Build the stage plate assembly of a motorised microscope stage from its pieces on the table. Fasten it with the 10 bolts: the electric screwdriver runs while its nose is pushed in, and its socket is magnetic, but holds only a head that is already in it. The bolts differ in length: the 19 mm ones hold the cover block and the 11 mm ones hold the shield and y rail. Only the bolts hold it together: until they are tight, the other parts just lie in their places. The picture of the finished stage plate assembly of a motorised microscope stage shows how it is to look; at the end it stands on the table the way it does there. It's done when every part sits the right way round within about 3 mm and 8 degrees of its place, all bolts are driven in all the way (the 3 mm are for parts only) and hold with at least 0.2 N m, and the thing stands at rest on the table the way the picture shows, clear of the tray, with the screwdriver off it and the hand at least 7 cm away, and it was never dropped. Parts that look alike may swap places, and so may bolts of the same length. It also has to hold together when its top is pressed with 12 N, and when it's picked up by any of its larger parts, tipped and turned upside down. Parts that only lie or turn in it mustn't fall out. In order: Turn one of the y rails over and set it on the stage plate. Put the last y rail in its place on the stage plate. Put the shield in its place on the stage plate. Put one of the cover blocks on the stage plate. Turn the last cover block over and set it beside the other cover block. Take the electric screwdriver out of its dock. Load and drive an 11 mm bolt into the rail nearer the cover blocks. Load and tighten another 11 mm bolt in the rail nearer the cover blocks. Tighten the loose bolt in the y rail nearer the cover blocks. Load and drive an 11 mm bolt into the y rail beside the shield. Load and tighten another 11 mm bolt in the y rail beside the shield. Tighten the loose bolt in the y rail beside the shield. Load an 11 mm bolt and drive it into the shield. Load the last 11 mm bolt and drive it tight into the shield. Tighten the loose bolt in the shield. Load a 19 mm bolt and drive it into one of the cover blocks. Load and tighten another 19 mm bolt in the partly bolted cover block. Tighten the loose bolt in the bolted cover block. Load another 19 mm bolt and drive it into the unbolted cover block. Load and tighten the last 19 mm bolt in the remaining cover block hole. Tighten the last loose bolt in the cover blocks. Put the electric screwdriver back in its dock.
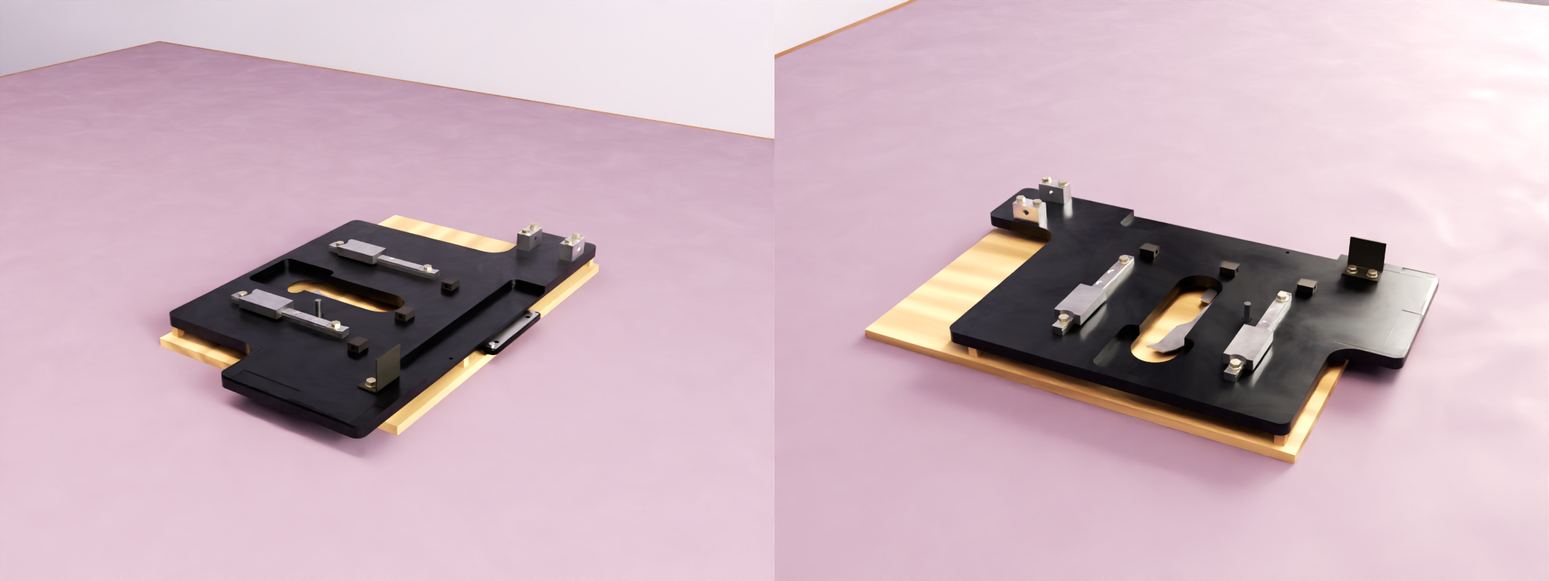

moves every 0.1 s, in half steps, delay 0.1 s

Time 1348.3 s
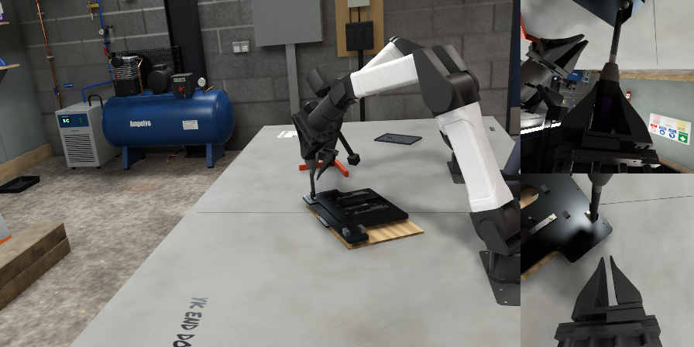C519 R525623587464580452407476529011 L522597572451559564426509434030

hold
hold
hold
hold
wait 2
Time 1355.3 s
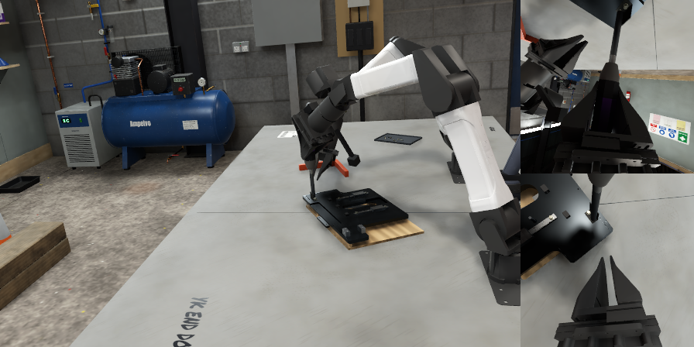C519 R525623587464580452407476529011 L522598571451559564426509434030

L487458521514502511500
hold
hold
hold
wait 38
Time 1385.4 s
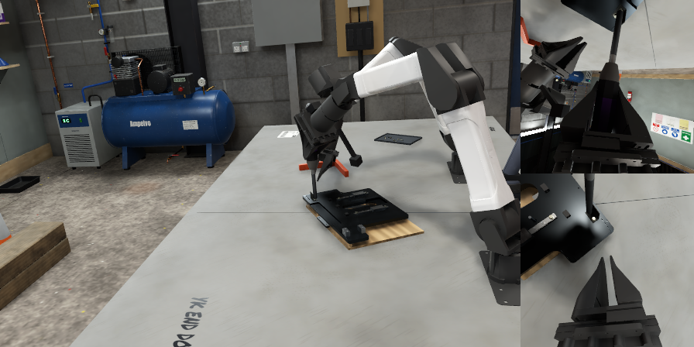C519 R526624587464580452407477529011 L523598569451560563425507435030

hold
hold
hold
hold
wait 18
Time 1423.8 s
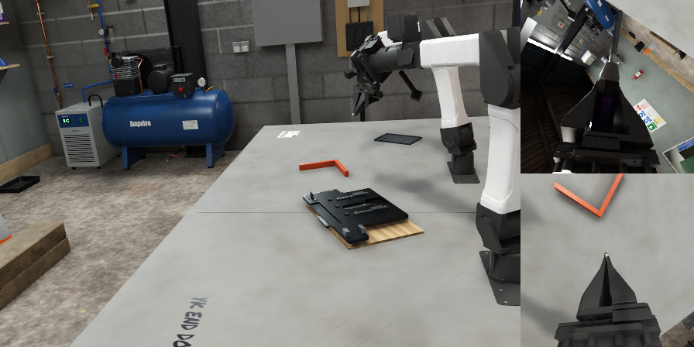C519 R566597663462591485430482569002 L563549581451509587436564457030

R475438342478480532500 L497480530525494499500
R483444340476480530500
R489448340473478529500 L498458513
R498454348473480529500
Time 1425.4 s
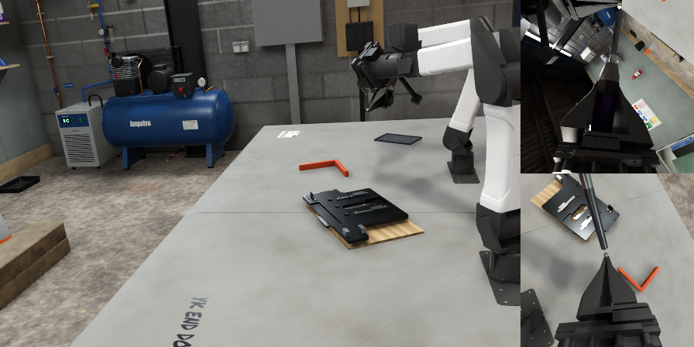C519 R567582608449570450418477552002 L564552585450507586438567459030

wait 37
L502454508521500502500
L508456512523502499500
L513458515523506499500
hold
L513458515
hold
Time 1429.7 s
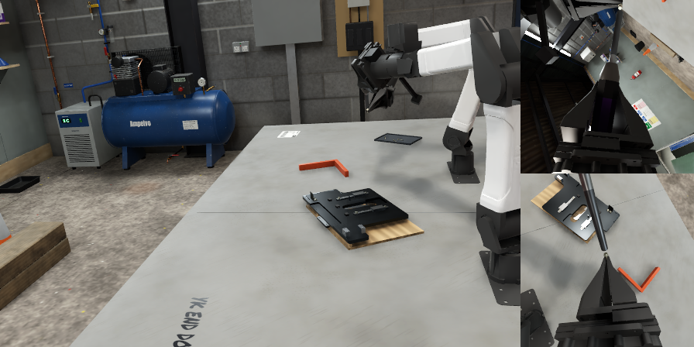C519 R567582608449570450418477552002 L564552585450507586439568459030

hold
hold
hold
hold
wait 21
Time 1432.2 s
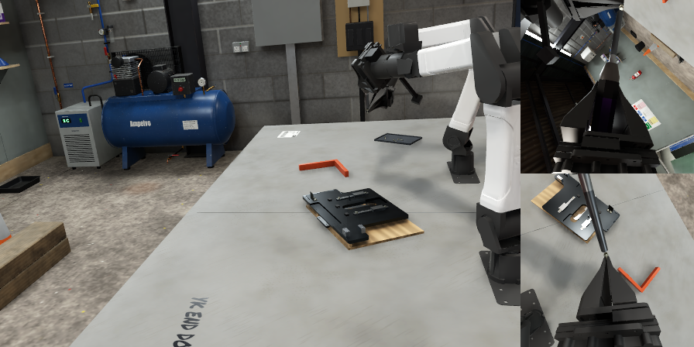C519 R567582608449569450418477552002 L564552585451507587439568460030

hold
hold
hold
R499490490496496507500
R499488490496494507500
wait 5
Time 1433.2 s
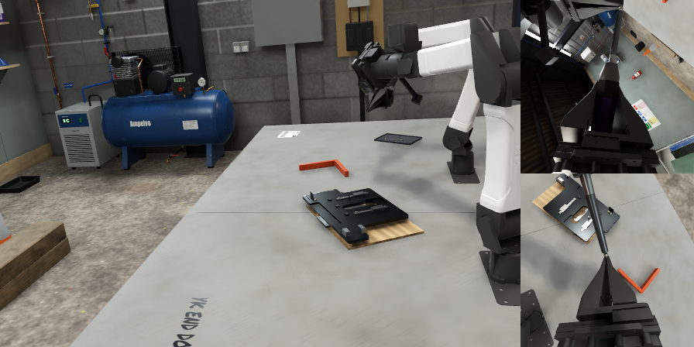C519 R567581607448569449418477552002 L564552585451507587439568460030

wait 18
L510458512
hold
hold
hold
hold
hold
hold
hold
hold
R500488492 L508446506522502504500
R499484490495498506500 L504432501525500505500
R498480488493496506500 L504426499
R498478486492496509500
R498476486492496509500 L506428498
R498476486492496509500 L506434500523502506500
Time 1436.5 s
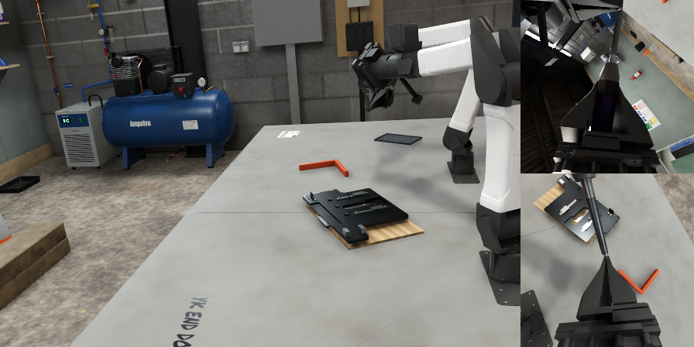C519 R567581607448568448418477552002 L564552585450507587439568459030

R498476486 L506438500
R497476484492496509500 L507442502520502504500
hold
hold
hold
hold
hold
hold
hold
R498476486
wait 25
R499472484490496509500 L507452504518504503500
R497464478487494512500 L512470507511506501500
R501438460477490521500 L524516510497512497500
R506396436460482533500 L546590513476520489500
R505394434458482535500 L551598510
R502436458475488522500 L532530503494512495500
R500468479489494514500 L518480497511506501500
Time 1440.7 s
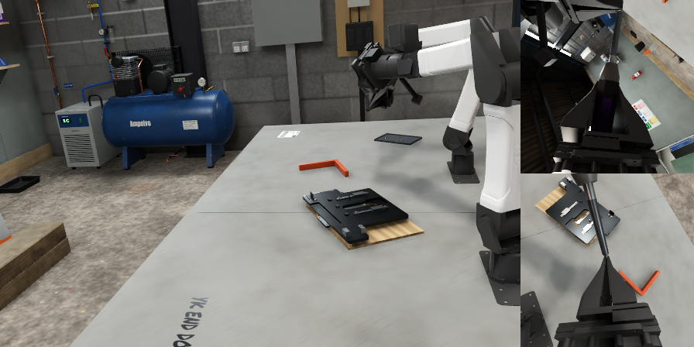C519 R567580606448567446417477551002 L565553586451508587439568460030

R499482490494498508500 L511458497516502504500
R501488496498498507490 L510452499518502503500
R501488496 L510452499
hold
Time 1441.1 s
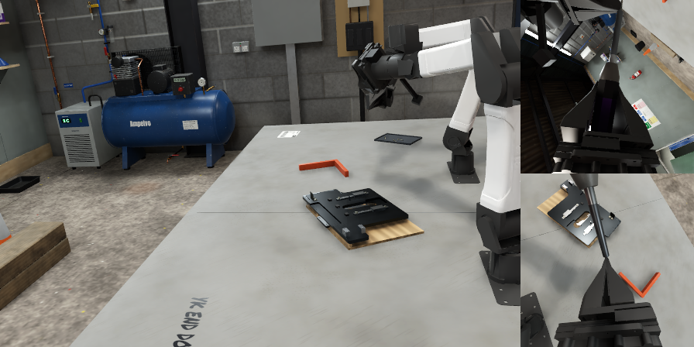C519 R567580605448566446417477551000 L564553585450507587439568460030

R500488494
hold
L513454500
hold
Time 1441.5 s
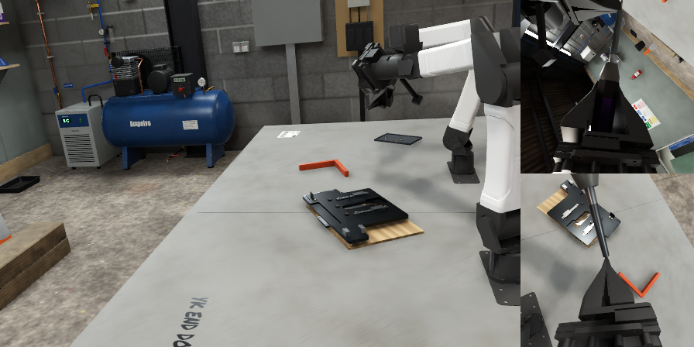C519 R567580606448566446417476551000 L564553585450507586439568460030

hold
hold
hold
hold
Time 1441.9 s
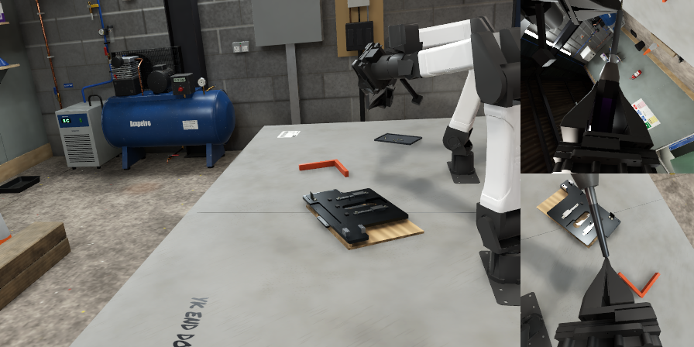C519 R567580606448566446417476551000 L564553585450507586439568459030

hold
hold
hold
hold
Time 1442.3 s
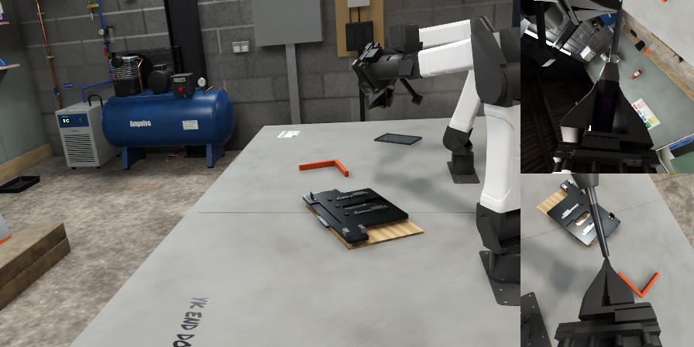C519 R567580606448566446417476551000 L564553585450507586439568459030

hold
hold
hold
hold
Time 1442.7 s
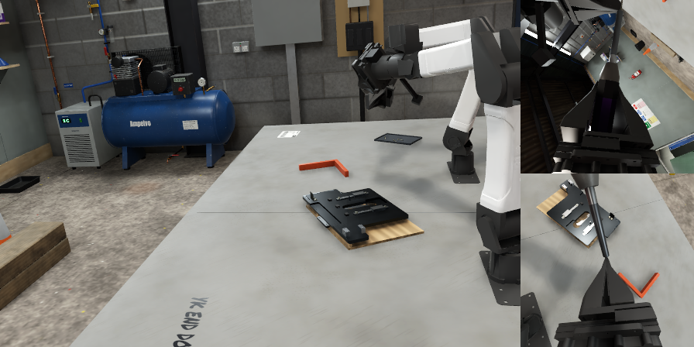C519 R567580606448566446417476551000 L564553585450507586439568459030

hold
hold
hold
hold
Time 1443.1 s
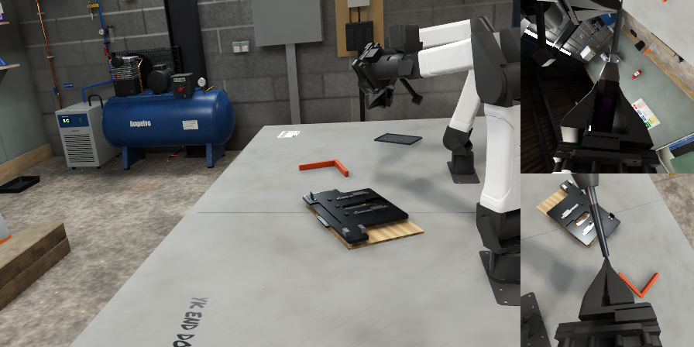C519 R567580606448566446417476551000 L564553585450507586439568459030

hold
hold
hold
hold
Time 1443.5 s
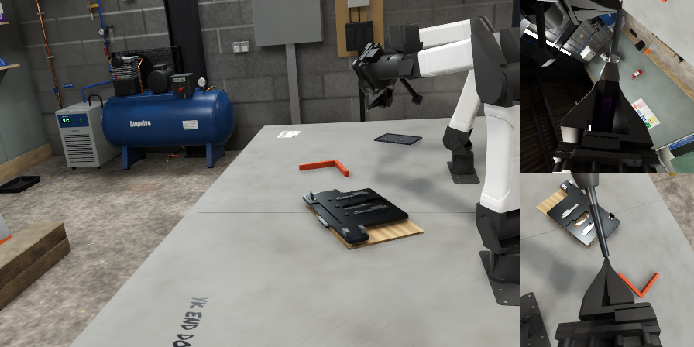C519 R567580606448566446417476551000 L564553585450507586439568459030

hold
hold
hold
hold
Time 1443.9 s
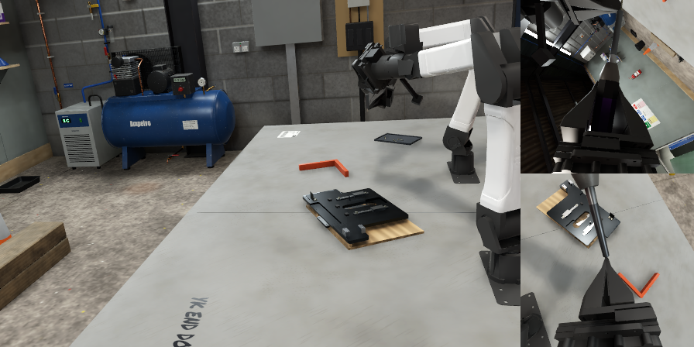C519 R567580606448566446417476551000 L564552585450507586439568459030

hold
hold
hold
hold
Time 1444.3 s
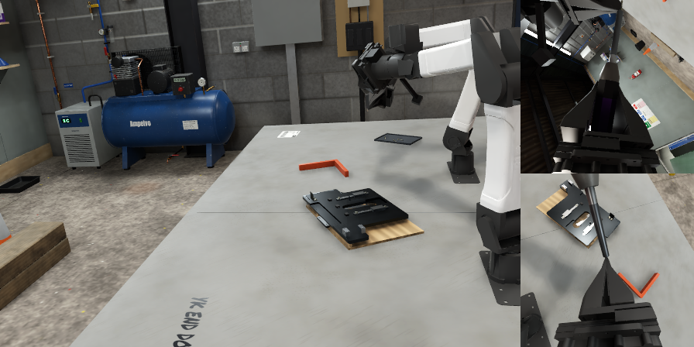C519 R567580606447566446417476551000 L564552585450507586439568459030

hold
hold
hold
R502492493497500503500 L512452498518504503500
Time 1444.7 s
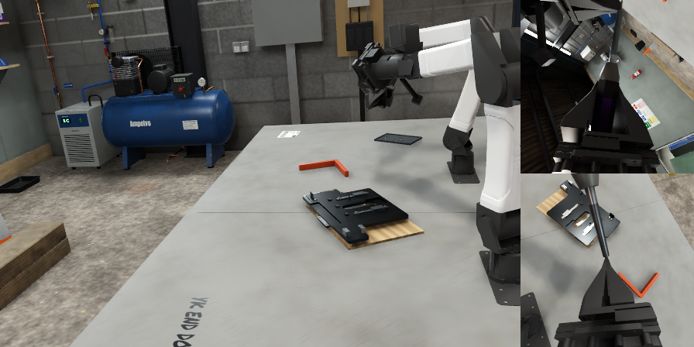C519 R567580606447566446417476551000 L564552585450507586439568459030

R499500498500500500500 L509440495520502504500
R499508504504502499500 L507430494525500505500
R498516509507502496500 L506428492
R500522513508504493500
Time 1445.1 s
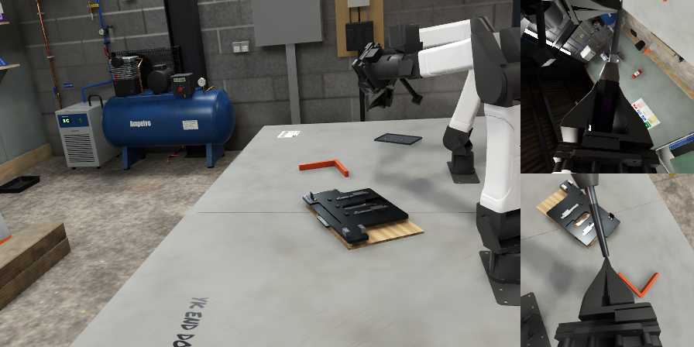C519 R567580606447566446417476551000 L564552585450506586439568459030

R500522513
L507430494
hold
hold
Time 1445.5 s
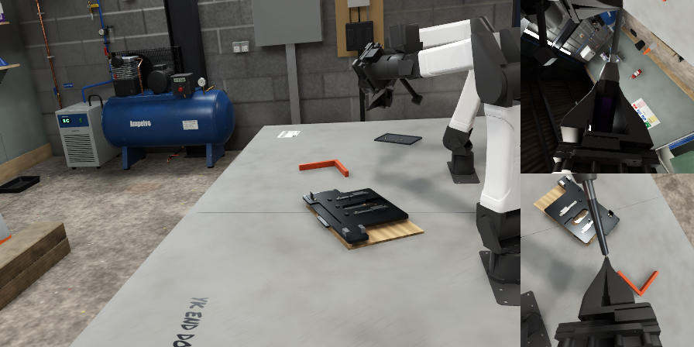C519 R567581607448568448418476551000 L564552585449506586439568459030

hold
hold
hold
hold
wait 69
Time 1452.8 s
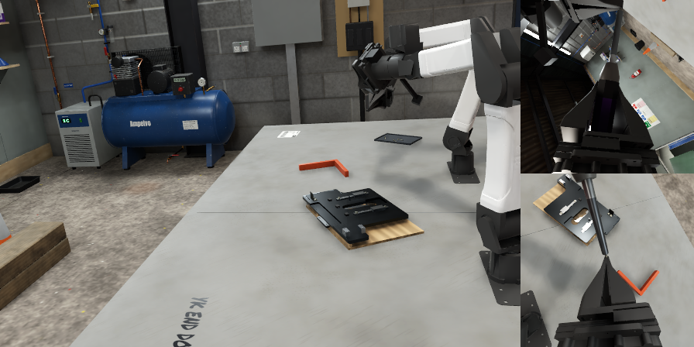C519 R567581607448568448418476551000 L564553585449507586439568459030

hold
hold
hold
hold
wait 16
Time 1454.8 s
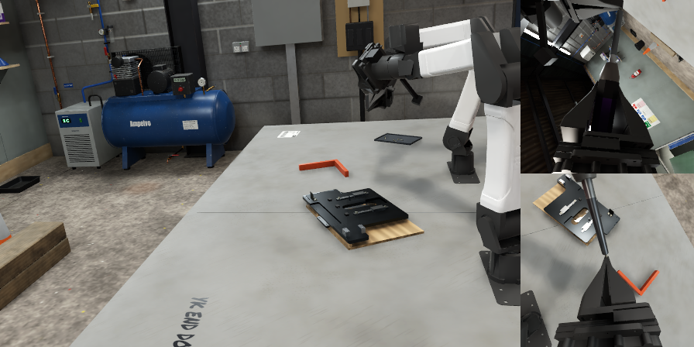C519 R567581607448568448418476551000 L564553585449507586439568459030

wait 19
R499508502
R496502501500500500500
R496498499501500502514
R496498499501500502511
hold
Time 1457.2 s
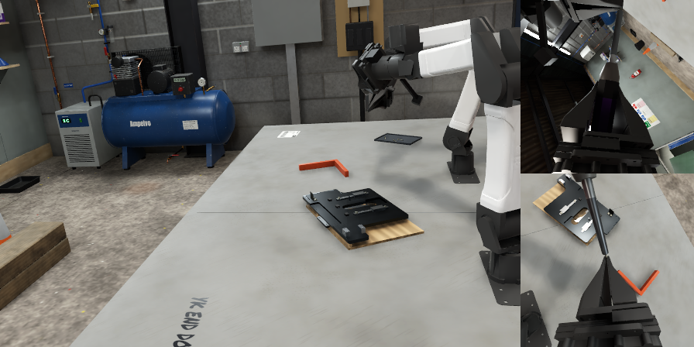C519 R567581607448568448417476551013 L564553585449507586439568459030

hold
hold
R496498501
hold
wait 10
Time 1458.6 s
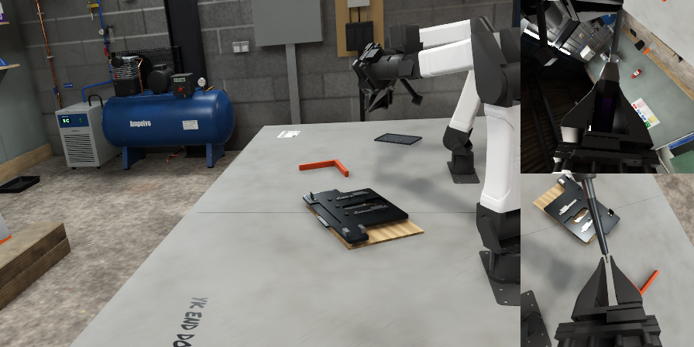C519 R567581606448568448417476551011 L564553585449507586439568459030

hold
hold
hold
hold
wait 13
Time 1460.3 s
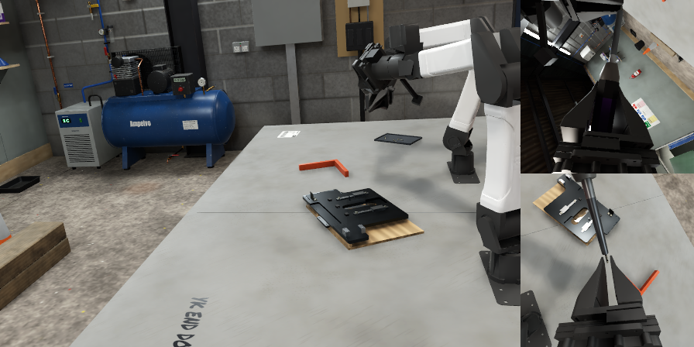C519 R567581606448568448417476551011 L564553585449507586439568459030

hold
hold
hold
hold
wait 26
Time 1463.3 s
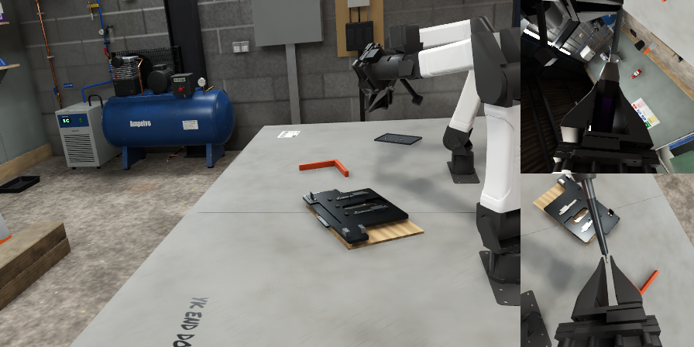C519 R567581606448568448417476551011 L564553585449507586439568459030

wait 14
R497494503 L506422492525502507500
R503482511499500502500 L505400475526502509500
R512470519499498504500 L501384456524502511500
R521462527507488502500 L483408430513498515500
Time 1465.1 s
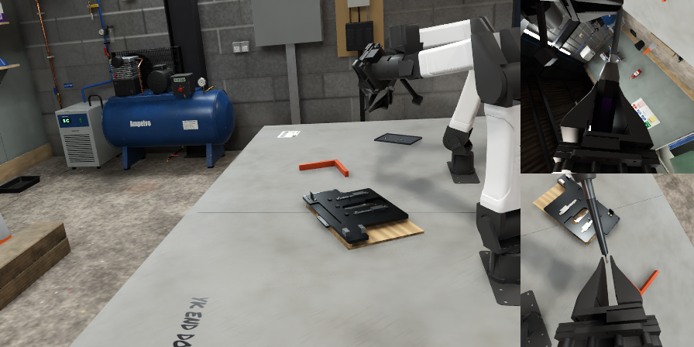C519 R567581607448568448418476551011 L564553585449507586439568459030

R518464526519474501500 L463440405497496518500
R496488499534450500500 L438470383484490522500
R472522469547430503500 L424506373470488524500
R453554441557416502500 L428538371457488523500
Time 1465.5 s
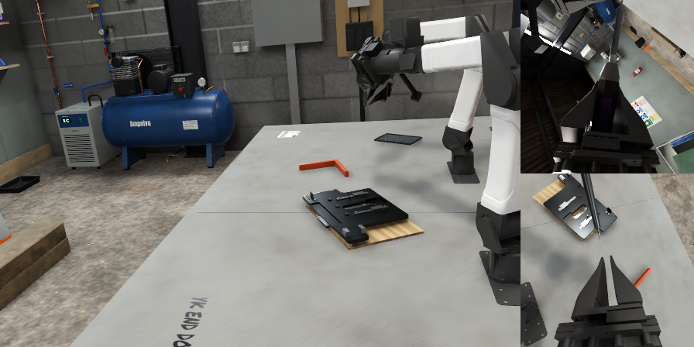C519 R567576611449570449415471545011 L560548576447506585437565456030

R441574424564408504500 L439558372450492521500
R432584420567408509500 L451564366448494520500
R424586423568410517500 L462560359449496517500
R418586420568410523500 L472554352451498517500
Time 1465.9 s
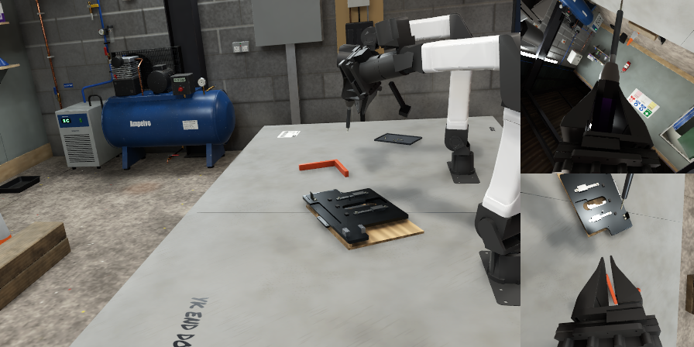C519 R561583599471581449406466501011 L547557559439521577438548438030

R414586417564412527500 L480550349452500514500
R418586408561412530500 L487548352453502512500
R427584397557414531500 L493550354453504510500
R437582389555418531500 L504554367456506507500
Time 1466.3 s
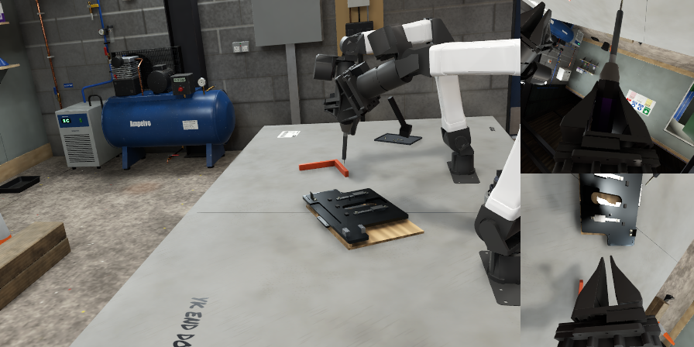C519 R551594584483591461419465454011 L542567538435536566440529425030

R446580383552420533500 L513556383459508504500
R453576378548424534500 L514556416471510507500
R459574377543428533500 L510552451
R464572381536438531500 L504546480493510511500
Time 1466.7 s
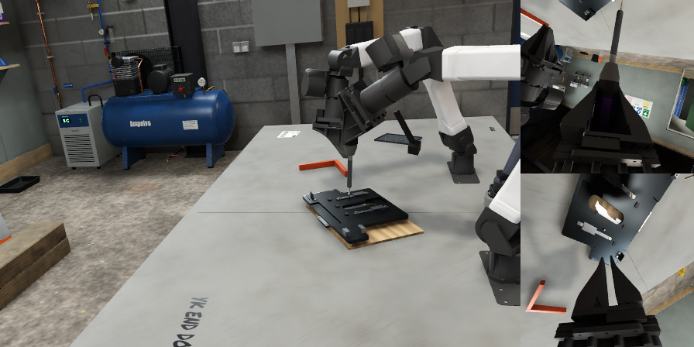C519 R546604565485596475448471420011 L541577519434550556442513420030

R467572391531452526500 L499536498
R469566411 L492514509
R470560428 L485488513
R468550443 L482468516
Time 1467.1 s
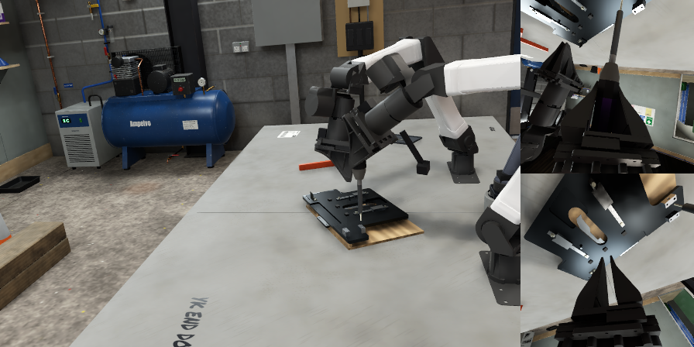C519 R545614548481597484474479406011 L544589515438558553440508420030

R470542455
R471532465
R475526472
hold
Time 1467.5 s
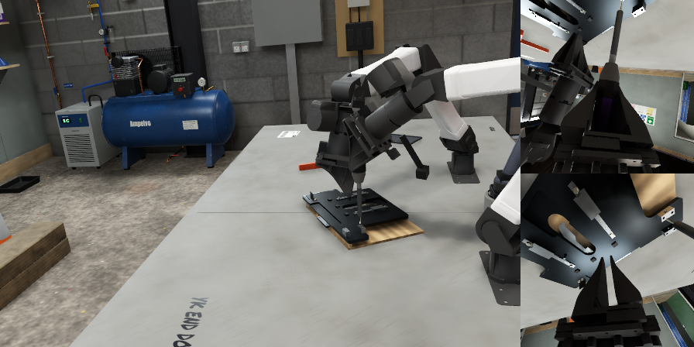C519 R543620541480597486478482404011 L543590515437556554439508421030

R482514482
hold
hold
hold
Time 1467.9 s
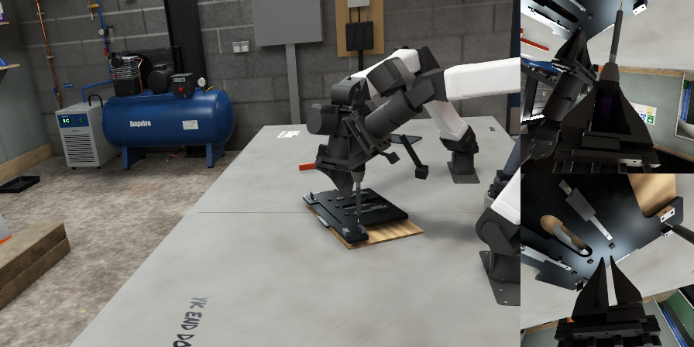C519 R542621540479597486478482404011 L543590515437555554439508421030

hold
hold
hold
hold
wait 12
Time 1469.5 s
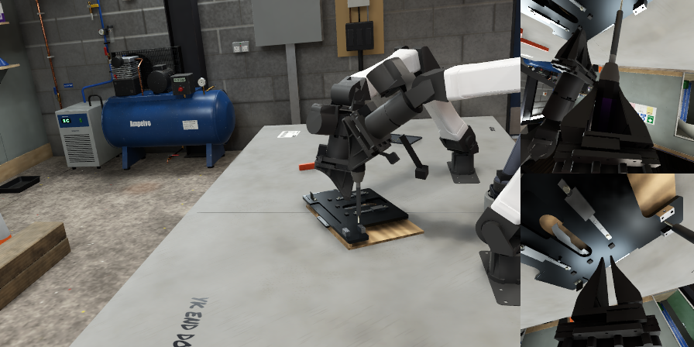C519 R542621540479597486478482404011 L543590515437555554439508421030

hold
hold
hold
hold
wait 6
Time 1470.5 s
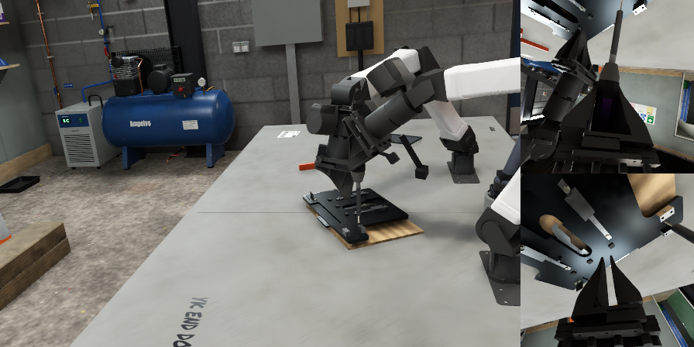C519 R542621540479597486478482404011 L543590515437555554439508421030

hold
hold
hold
hold
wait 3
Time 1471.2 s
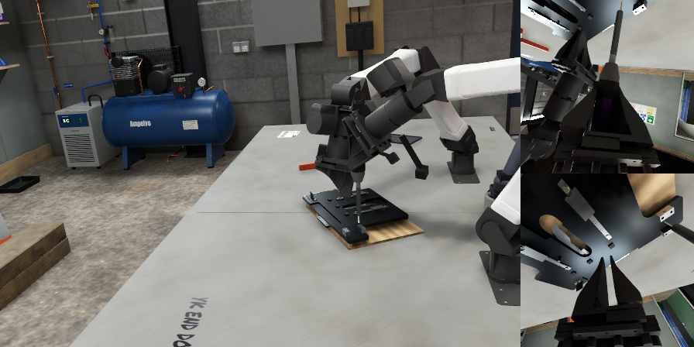C519 R542621540479597486478481404011 L543590515437555554439508421030

hold
hold
hold
hold
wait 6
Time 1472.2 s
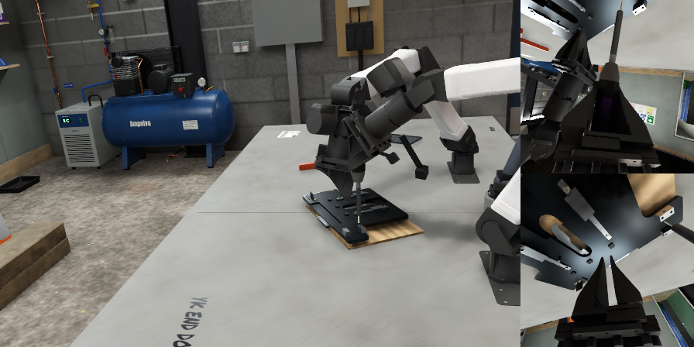C519 R542621540478597486478481404011 L543590515437556554439508421030

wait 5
L487472512512502511500
L486482510511498507500
L489486512510498505500
L489488512
L489488512509498503500
hold
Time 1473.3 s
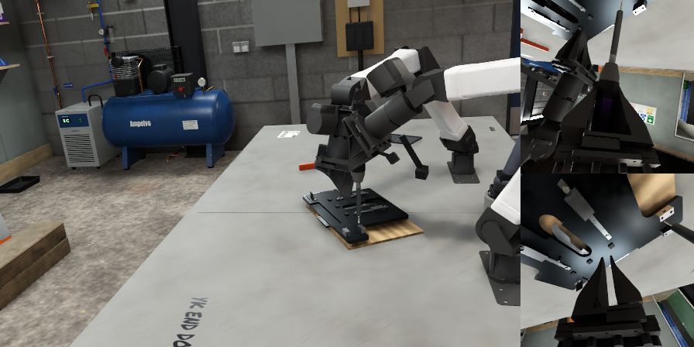C519 R542621540478597486478481404011 L543590515437556554439508421030

hold
hold
hold
hold
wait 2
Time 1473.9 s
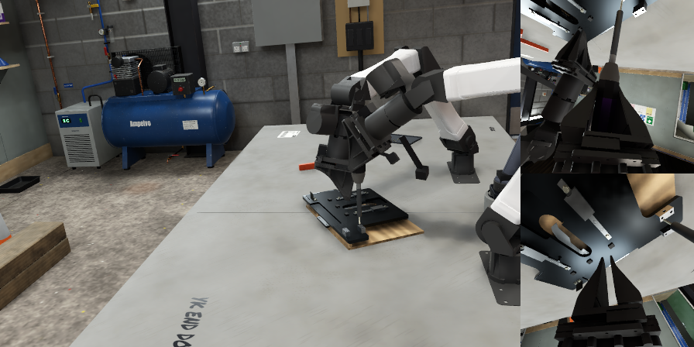C519 R542621540478597486478481404011 L543591515437556554440509421030

hold
hold
hold
hold
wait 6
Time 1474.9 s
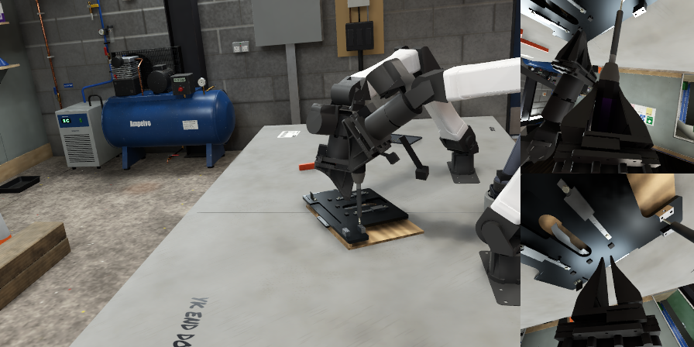C519 R542621540478597486478481404011 L543591515437556554440509421030

hold
hold
hold
hold
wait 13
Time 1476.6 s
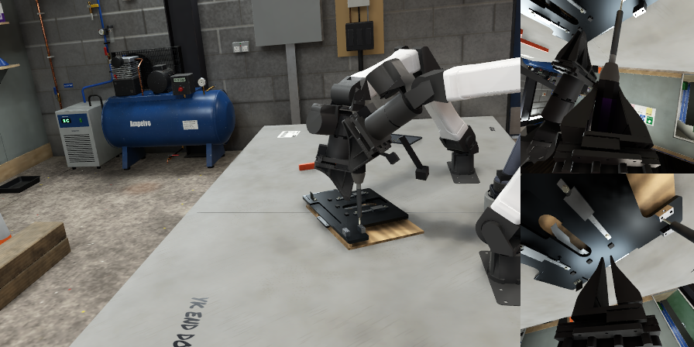C519 R542621540478597486478481404011 L543591515437556554440509421030

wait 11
L487482512
L484478515509500508500
L480476516509500510500
L480478518507500508500
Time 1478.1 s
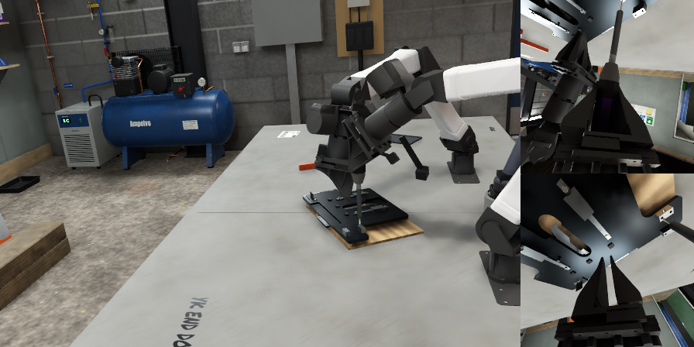C519 R542621539478597486478481404011 L543591515437557554440509421030

L479478519
hold
hold
hold
